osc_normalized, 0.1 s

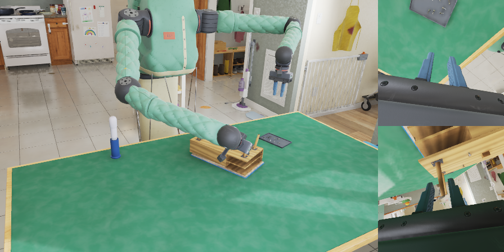R 894 -18 134, -42 70 -57, -89 -43 13, 28. L 614 398 231, 0 0 -100, -89 -45 0, 28. Base. Camera 1829 -773 766, -81 42 -42, 45 89 2

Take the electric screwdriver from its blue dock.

[0.010, -0.046, 0.042, 0.002, -0.014, 0.007, 0.40, 0.000, 0.000, 0.000, 0.000, 0.000, 0.000, 0.49, 0.000, 0.000, 0.000]
